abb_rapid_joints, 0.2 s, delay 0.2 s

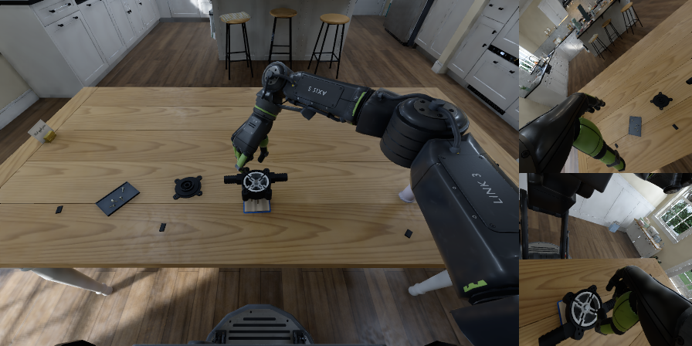R joints 90 9 -94 57 -50 85 91, 481 18 171, -1 -1 -100, -71 71 0, 21, tips 16 21 112, 16 72 112, 6 44 73, -10 40 64, -21 39 58. L joints 7 99 36 103 99 -94 18, 366 445 445, 0 0 -100, -100 0 0, 96, tips 15 12 123, 21 -106 124, 4 -106 125, -13 -107 122, -28 -104 102. Torso joints 393. Base. Head 0 50. Camera 99 3 597, 64 0 -77, 0 -100 0
T_ROB_R: MoveAbsJ [89.5,9.1,-94.4,57.2,-50.3,85.5,90.6], vmax, fine, tool0;
T_ROB_R: g_MoveTo 21.4;
T_ROB_R: Set_thumb [15.6,21.4,111.8];
T_ROB_R: Set_index [16.1,71.9,112.1];
T_ROB_R: Set_middle [6.1,43.7,72.7];
T_ROB_R: Set_ring [-9.6,40.5,64.4];
T_ROB_R: Set_little [-21.4,39.4,58.2];
T_ROB_L: MoveAbsJ [7.4,98.7,36.0,103.3,98.8,-94.2,18.4], vmax, fine, tool0;
T_ROB_L: g_MoveTo 96.0;
T_ROB_L: Set_thumb [15.0,12.0,123.1];
T_ROB_L: Set_index [21.1,-105.6,124.2];
T_ROB_L: Set_middle [4.0,-106.2,125.3];
T_ROB_L: Set_ring [-12.6,-106.9,121.5];
T_ROB_L: Set_little [-28.2,-104.4,102.2];
Set_torso [392.8];
Set_base [0.0,0.0,0.0];
Set_head [0.0,49.9];

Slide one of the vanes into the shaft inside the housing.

T_ROB_R: g_MoveTo 29.2;
T_ROB_R: Set_thumb [16.2,16.0,106.8];
T_ROB_R: Set_index [16.6,77.8,107.8];
T_ROB_R: Set_middle [6.2,43.7,73.7];
T_ROB_R: Set_ring [-9.6,40.5,65.5];
T_ROB_R: Set_little [-21.2,39.3,59.6];
Set_base [0.0,0.2,0.0];
